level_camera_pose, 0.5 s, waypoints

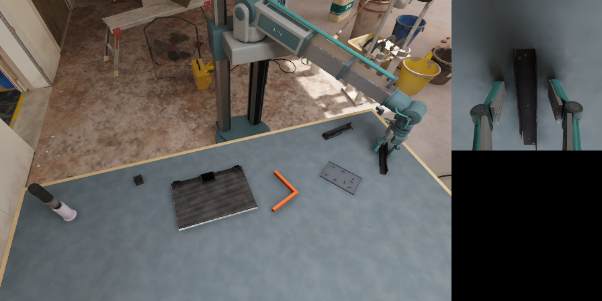R 685 887 674, 0 100 1, 94 0 -35, 53. Base. Camera 909, -2 79 61, 100 3 0
R671722418500600501594500465053 B500500500

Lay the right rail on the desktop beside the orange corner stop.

R671722418500600501594501465015
